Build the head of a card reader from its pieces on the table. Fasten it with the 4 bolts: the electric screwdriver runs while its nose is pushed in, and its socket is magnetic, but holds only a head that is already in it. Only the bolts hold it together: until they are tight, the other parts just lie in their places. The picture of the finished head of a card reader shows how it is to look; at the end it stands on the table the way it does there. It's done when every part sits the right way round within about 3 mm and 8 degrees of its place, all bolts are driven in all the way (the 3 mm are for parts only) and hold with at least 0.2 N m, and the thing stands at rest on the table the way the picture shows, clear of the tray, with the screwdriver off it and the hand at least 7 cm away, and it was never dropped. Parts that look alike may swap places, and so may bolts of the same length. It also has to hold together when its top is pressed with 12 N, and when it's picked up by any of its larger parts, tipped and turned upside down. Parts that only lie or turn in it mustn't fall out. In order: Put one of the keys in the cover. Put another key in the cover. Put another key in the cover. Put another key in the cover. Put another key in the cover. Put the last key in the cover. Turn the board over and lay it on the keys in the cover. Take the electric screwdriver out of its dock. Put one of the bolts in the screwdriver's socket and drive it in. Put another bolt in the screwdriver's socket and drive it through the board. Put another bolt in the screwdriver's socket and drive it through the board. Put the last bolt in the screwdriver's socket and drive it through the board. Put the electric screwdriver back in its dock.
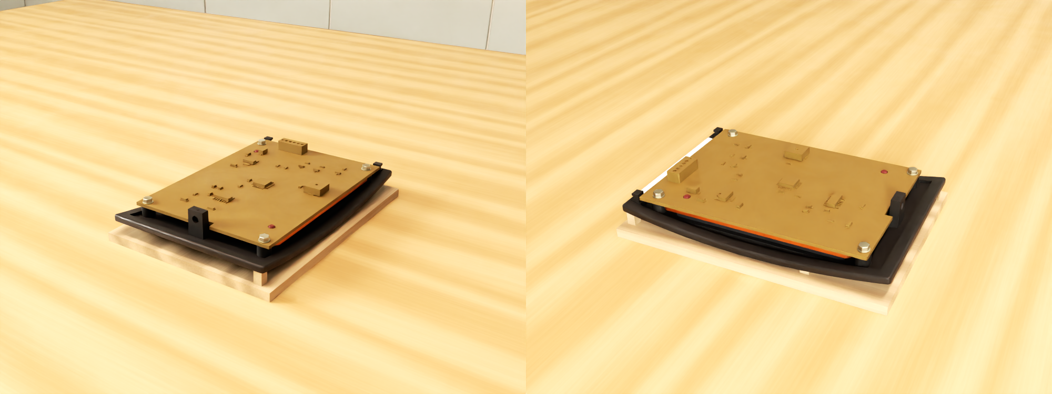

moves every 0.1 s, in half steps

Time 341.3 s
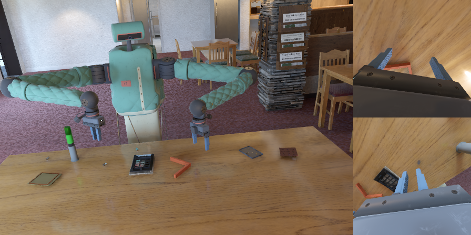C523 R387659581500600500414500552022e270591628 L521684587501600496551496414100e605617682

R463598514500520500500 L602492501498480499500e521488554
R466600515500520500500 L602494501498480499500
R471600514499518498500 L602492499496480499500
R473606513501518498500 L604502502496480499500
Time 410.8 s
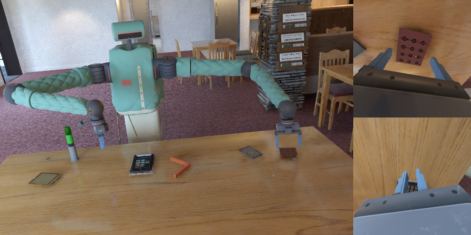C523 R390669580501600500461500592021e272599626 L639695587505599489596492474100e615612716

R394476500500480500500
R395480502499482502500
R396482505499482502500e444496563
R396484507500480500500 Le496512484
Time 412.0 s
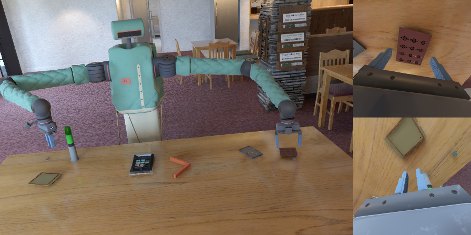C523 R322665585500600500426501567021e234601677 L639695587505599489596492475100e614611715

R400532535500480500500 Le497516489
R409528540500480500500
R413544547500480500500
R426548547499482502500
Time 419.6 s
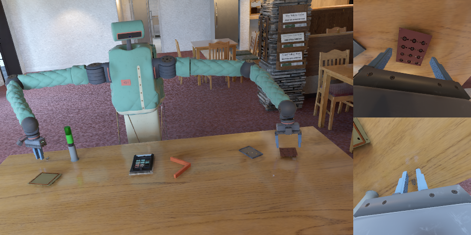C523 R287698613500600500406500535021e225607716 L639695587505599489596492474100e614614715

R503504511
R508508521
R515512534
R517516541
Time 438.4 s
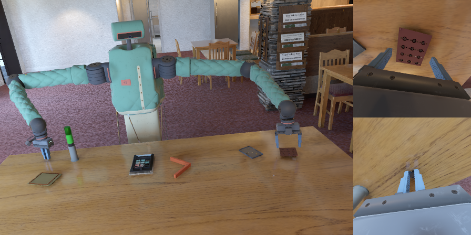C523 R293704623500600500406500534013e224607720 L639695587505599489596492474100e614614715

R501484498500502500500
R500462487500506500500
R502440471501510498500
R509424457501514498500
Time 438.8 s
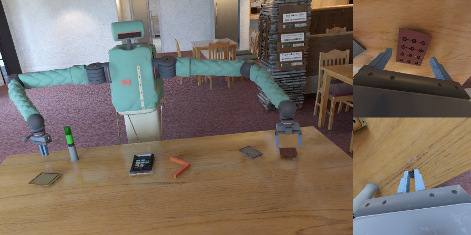C523 R293696620500600500407500538013e224607720 L639695588505599489596492474100e614614715

R515416448500518500500
R523412442500518500500
R532412441500518500500e509490428
R541418445500520500500
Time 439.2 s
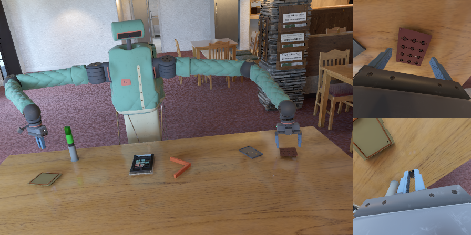C523 R299676606500600500414500551013e225606709 L639695587505599489596492474100e614613715

R548424450500520500500e516484417
R560432453500520500500 Le498506491
R570438454500520500500e524480405
R581450459500520500500 Le498510491
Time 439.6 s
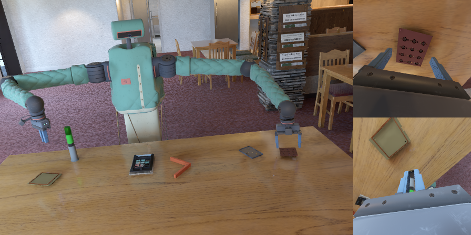C523 R313662595500600500423500564013e229603692 L638695587505599489596492474100e614612715

R589454462500518500500e535472398
R594472472500518500500 Le498516491
R600470478498518499500e544472402
R602490486500520500500
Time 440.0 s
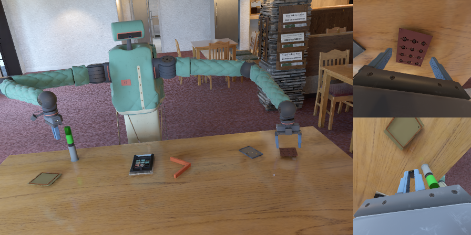C523 R335656589499600500433500574013e237599672 L638696587505599489596492474100e614614715

R605488485498520499500
R604504487501520498500e558488402
R601508488501518498500 Le498500485
R605512491499518498500
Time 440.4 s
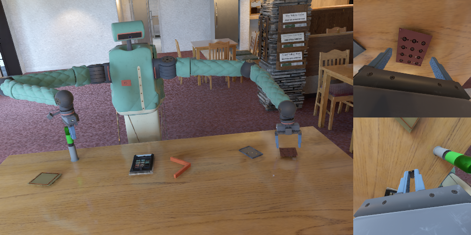C523 R358657586500600501444499583013e248595653 L639695587505599489596492474100e614613716

R607516496498520499500
R602522501500520500500
R601526503501518498500
R600530507499518498500e578510421
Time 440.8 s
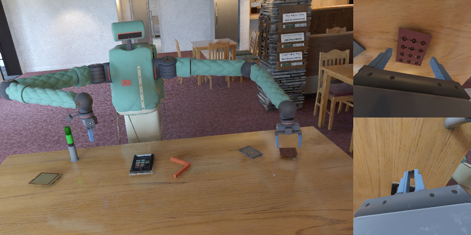C523 R381662585500600501457499590013e262596635 L639696587505599489596492474100e614613716

R600530507498520499500 Le498506485
R602532509498520499500e587512424
R597536512501518498500 Le498514485
R597532510499518498500e590516435
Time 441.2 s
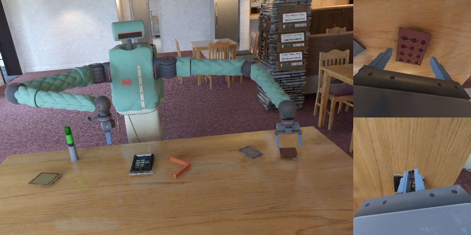C523 R403670587500600500471500596013e279598621 L639696587505599489596492474100e614611715

R597546512500520500500
R595538509498520499500
R592548515501520498500
R590546514501518498500e593532453
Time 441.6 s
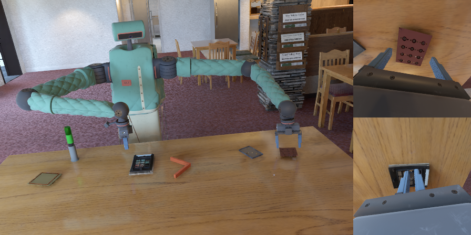C523 R424680589500600501485499599013e297604609 L639695587505599489596492474100e615612716

R592548513498518499500
R586552511498518499500
R580554511498518499500
R562556510501516498500
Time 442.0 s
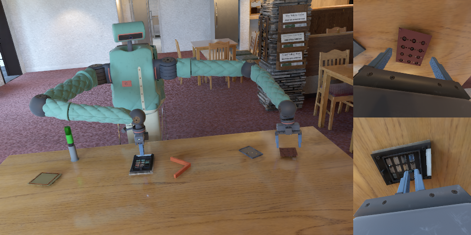C523 R443692591500600500499500600013e317612601 L639695587505599489596492474100e615613716

R538548505501510498500
R517536505
R505520506498502499500
R499506502
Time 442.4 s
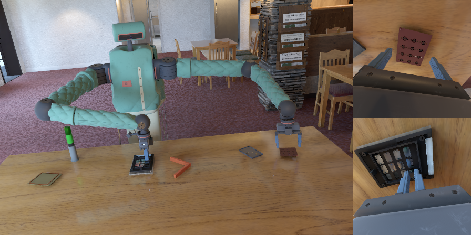C523 R446699592500600500502500600013e322617600 L638695587505599489596492474100e615613716

hold
hold
hold
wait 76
R499498504
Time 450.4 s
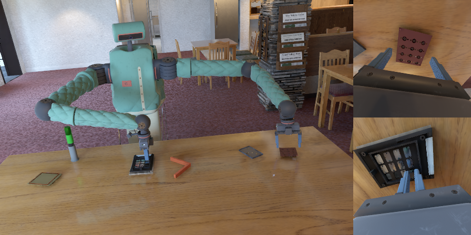C523 R447699592500600500502500600013e322617599 L639695587505599489596492474100e615613716

R499500504
R499504504
R497504503
R498504501
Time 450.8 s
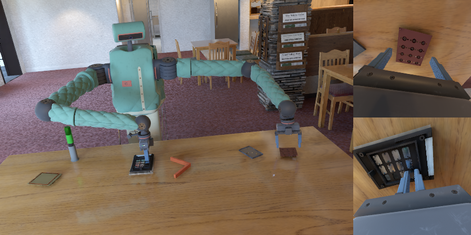C523 R446701592500600500502500600013e322618600 L639695587505599489596492474100e615613716

hold
R499500502
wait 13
R498498501500500500515
R498498501500500500504
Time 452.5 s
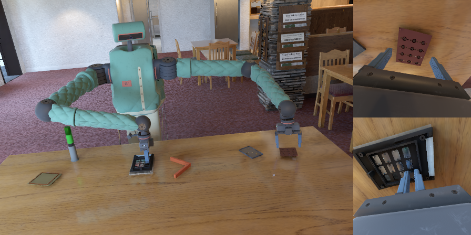C523 R447701592500600500502500600013e323618599 L639695587505599489596492474100e615613716

hold
R499496502500500500495
hold
R497492503
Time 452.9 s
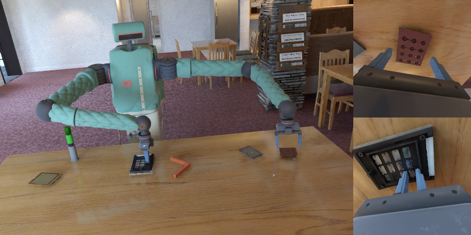C523 R447701592500600500502500600020e323618599 L639695587505599489596492474100e615613716

R493486502
R487474500
R481462501500500500503
R480462503
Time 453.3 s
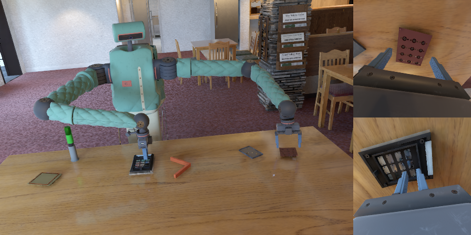C523 R445697592500600500502500600023e320616600 L639695587505599489596492474100e615613716

R485472502500500500495
R491484502
hold
hold
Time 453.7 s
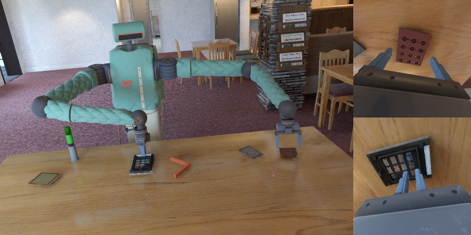C523 R443693592500600500502500600018e318614601 L639695587505599489596492474100e615613716

hold
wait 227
L498500501
L498508501
L498518501500498500500
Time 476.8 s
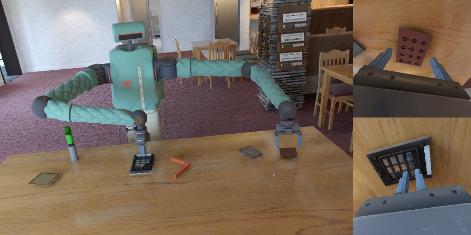C523 R443693592500600500502500600018e318614601 L638697587505599489596492474100e615613716

L498528499
L498524499
L499514502
L499502504
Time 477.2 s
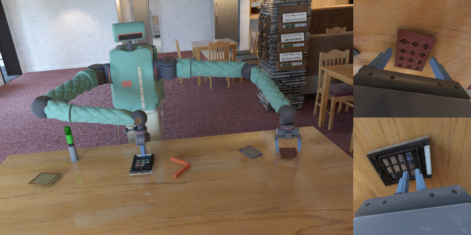C523 R443693592500600500502500600018e318614600 L639702587505599489597492475100e614615714

hold
hold
L498496501
hold
hold
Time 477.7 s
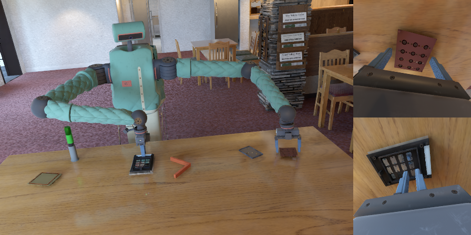C523 R443693592500600500502500600018e318614601 L638702587505599489597492475100e614615714

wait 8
L499498502
L499500502500500500495
hold
hold
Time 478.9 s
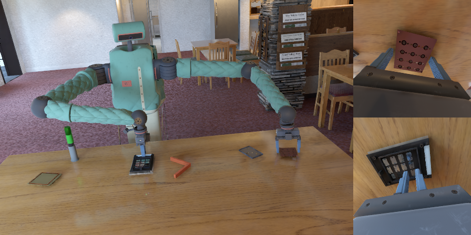C523 R443693592500600500502500600018e318614601 L639703587505599489597492475095e614615714

L498496501500500500495
hold
L498494501500500500495
hold
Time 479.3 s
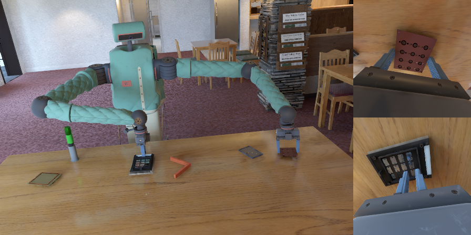C523 R443693592500600500502500600018e318614601 L639703587505599489597492475085e614615714

L499496502500500500495
L499496502
hold
hold
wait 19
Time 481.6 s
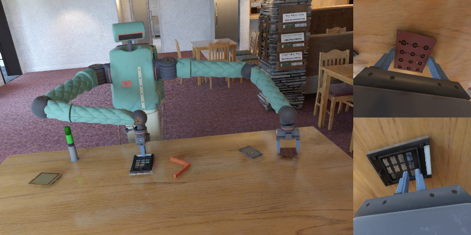C523 R443693592500600500502500600018e318614601 L639703587505599489597492475085e614615714

R489490501 L498490501
R478482498 L495482503
R454472493501504498500 L482466503
R431462488501506498540 L465450504
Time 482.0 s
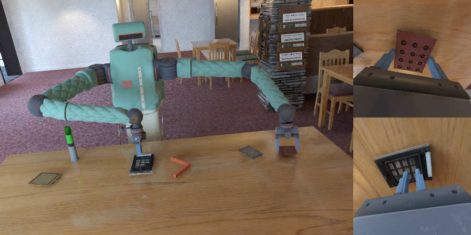C523 R436689591501600500504500600018e313612602 L636699587505599489597492475085e614614715

R411462482499506498540e427478528 L443446504500498500500
R400468479500506500540 L420450503502496501500e500496494
R397476476500506500540 L406460499
R399476476501506498540 L401464498501496502500
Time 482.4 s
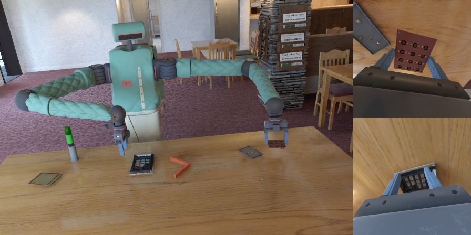C523 R415683586502600500508500600072e294606611 L619689587505599490597493477085e615612718

R393488481501506498540 L394480500
R393486481500508500526 L392476497501496502500
R393490481500508500500 L392478497
R394494477500506500500 L390480499501496502500
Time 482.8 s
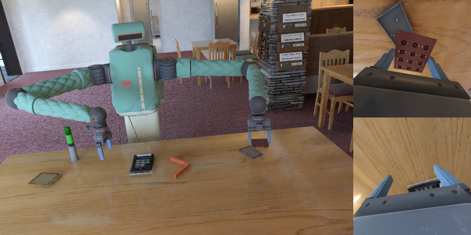C523 R392681581503600500514500599109e275606623 L596685587504599491598494480085e615612716

R392498476500506500500 L390484499
R390500478500506500500e440500555 L390486499501496502500e493504454
R389502480500506500500 L388488498
R392502478500506500500 L388488498502496501500
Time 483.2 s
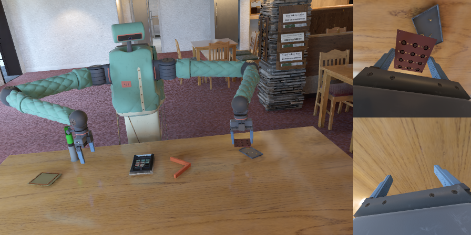C523 R369681576503600500518499598109e260606637 L573683586504600492598495483085e614613710

R396504479501508498500e453502553 L392490499504496501500
R397506480501508498500 L394490498
R397510480498506499500 L392490499501498502500
R397516480498506499500 L391494501501496502500
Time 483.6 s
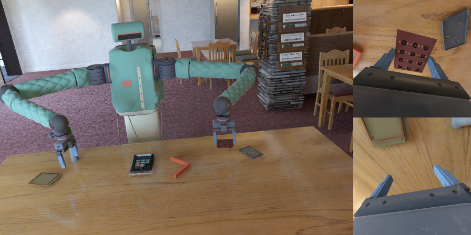C523 R347683571504600500523499597109e250607650 L550682585503600494599496485085e611614700

R396520478500506500500 L389494502501496502500
R397526476500506500500e478506533 L389498502501496502500
R409534477500506500500 L391498501
R416540481500506500500 L389496502502496501500e467514421
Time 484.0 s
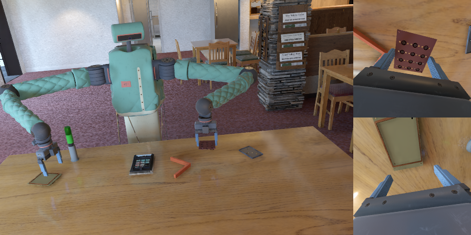C523 R328689566505600500527499596109e243609660 L529682586502600495599497488085e607618687

R438538490500506500500e495514511 L393494504502496501500
R460530494 L391498501
R482520499 L391502501501498502500
L391498501501496502500
